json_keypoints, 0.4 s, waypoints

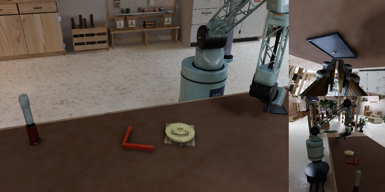R 464 77 43, -25 82 -51, -95 -31 -4, 6. Base. Camera 1111 -1125 736, -74 45 -49, 52 85 0
{"arm": {"points": [494.1, -21.7, 104.3, 476.8, 81.2, 43.6, 452.0, 73.1, 42.4]}, "base": [0.0, 0.0, 0.000]}

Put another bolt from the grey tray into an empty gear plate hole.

{"arm": {"points": [456.9, -144.8, 130.3, 454.5, -43.1, 65.3, 434.3, -53.8, 54.4]}}
